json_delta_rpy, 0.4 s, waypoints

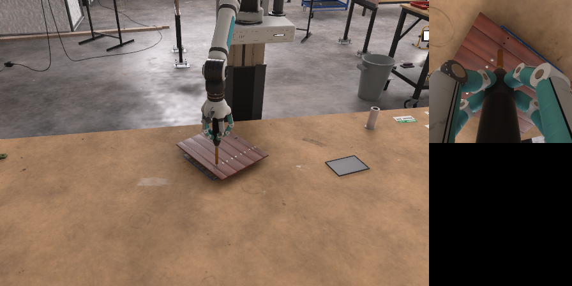R 693 -246 186, -1 2 -100, -97 -23 0, 27, tips 0 -22 144, 20 -6 145, 11 17 145, -13 18 145, -22 -6 144. Base. Camera 1743 -397 864, -82 11 -56, 14 99 0

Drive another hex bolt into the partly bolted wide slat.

{"arm": {"position": {"x": -2.5, "y": 2.9, "z": 0.0}, "rotation": {"roll": 0.0, "pitch": 0.2, "yaw": 0.0}, "grip": 0.08, "thumb": {"thumb_x": -3.0, "thumb_y": 18.1, "thumb_z": -10.2}, "index": {"index_x": -19.0, "index_y": 7.1, "index_z": -12.0}, "middle": {"middle_x": -17.5, "middle_y": -19.2, "middle_z": -16.9}, "ring": {"ring_x": 15.3, "ring_y": -28.9, "ring_z": -23.0}, "little": {"little_x": 29.0, "little_y": 13.0, "little_z": -21.0}}, "base": {"forward": 0.0, "left": -0.1, "turn_left": 0.0}}
